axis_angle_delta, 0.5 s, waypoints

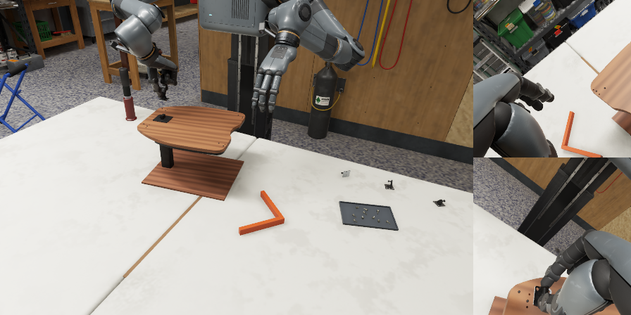R 510 -31 1010, 0 0 -100, -99 11 0, 0, tips 17 35 123, 24 57 125, 6 45 65, -13 42 58. L 512 325 1066, 0 0 -100, -100 0 0, 96, tips 17 13 122, 29 -106 123, 6 -107 125, -18 -107 121. Base. Camera 1301 622 1406, -76 -37 -54, -45 89 2

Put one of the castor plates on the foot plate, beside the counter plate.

right position: 0.2 -0.7 -0.6; rotation: 0.05 -0.06 -1.00 1.1; thumb: 0.2 0.7 -0.2; index: 0.0 -0.7 -0.2; middle: 0.0 0.0 0.0; ring: 0.0 -0.1 0.1
left position: 0.0 0.0 0.0; rotation: 0.91 -0.09 -0.40 0.1
